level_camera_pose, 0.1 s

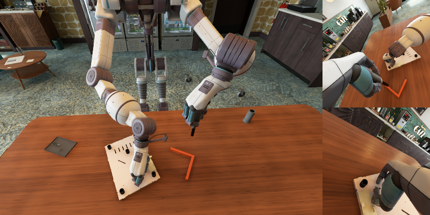R -101 717 291, 0 100 0, -34 0 -94, 4, tips 24 40 134, 26 76 135, 9 54 93. L 128 403 369, 9 100 2, 78 -9 62, 19, tips 21 -38 152, 33 -80 154, 9 -75 155. Base. Camera 1487, -1 68 73, 100 2 0
R475679323500600500466500406004t500500500i500500500m500500500 L532601342509600502578491562019t500500500i500500500m500500500 B500500500

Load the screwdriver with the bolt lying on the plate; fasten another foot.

R475680323500600500466500406004i500499500m499500501 L532600342509600502578491562003t504470489i497524491m500509497
